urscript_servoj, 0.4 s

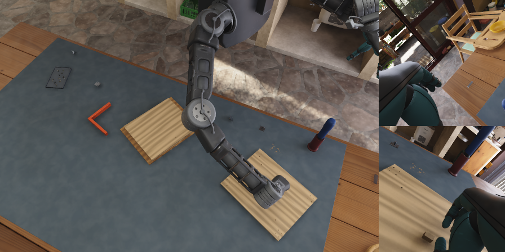R joints 59 52 -83 59 -54 64 82, 546 -359 38, 0 4 -100, 6 100 4, 9, tips 17 30 106, 18 64 108, 6 44 74, -10 40 66. L joints 68 23 -46 113 41 -115 57, 517 73 416, 0 0 -100, -100 0 0, 96, tips 15 12 123, 21 -106 124, 4 -106 125, -13 -107 122. Torso joints 377. Base. Camera 613 -894 1172, -39 38 -84, 70 72 0
servoj([1.0299, 0.9059, -1.4431, 1.0327, -0.9494, 1.1231, 1.4324]) # right
rq_move(231) # right
set_thumb([0.017, 0.030, 0.106]) # right
set_index([0.018, 0.064, 0.108]) # right
set_middle([0.006, 0.044, 0.074]) # right
set_ring([-0.010, 0.040, 0.066]) # right
servoj([1.1803, 0.3982, -0.8045, 1.9800, 0.7197, -2.0034, 0.9992]) # left
rq_move(0) # left
set_thumb([0.015, 0.012, 0.123]) # left
set_index([0.021, -0.106, 0.124]) # left
set_middle([0.004, -0.106, 0.125]) # left
set_ring([-0.013, -0.107, 0.122]) # left
set_torso([0.377])
set_base([0.000, 0.000, 0.0000])

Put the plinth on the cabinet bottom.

servoj([0.9825, 0.9061, -1.4428, 1.0336, -0.9402, 1.0878, 1.3987]) # right
set_index([0.017, 0.064, 0.108]) # right
set_middle([0.006, 0.043, 0.074]) # right
set_base([0.000, 0.000, -0.0003])
